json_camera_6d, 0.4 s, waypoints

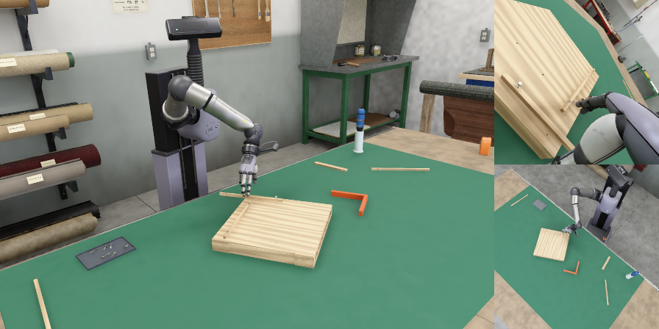R 12 81 1365, 5 93 37, -33 36 -87, 81, tips 12 -10 103, 20 90 104, 5 89 105, -8 34 56. Base. Camera 654, -4 -93 -37
{"arm": {"position": [0.012, 0.081, 1.365], "rotation": [0.944, 0.078, -0.319, -0.325, 0.364, -0.873], "gripper": 0.081, "thumb": [0.012, -0.010, 0.103], "index": [0.020, 0.090, 0.104], "middle": [0.005, 0.089, 0.105], "ring": [-0.008, 0.034, 0.056]}, "base": [0.000, 0.000, 0.000]}

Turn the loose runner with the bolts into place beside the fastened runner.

{"arm": {"position": [0.013, 0.087, 1.367], "rotation": [0.939, 0.011, -0.343, -0.331, 0.295, -0.896], "gripper": 0.058, "thumb": [0.012, 0.003, 0.104], "index": [0.020, 0.073, 0.105], "middle": [0.005, 0.074, 0.105], "ring": [-0.008, 0.034, 0.055]}, "base": [0.000, 0.000, 0.000]}
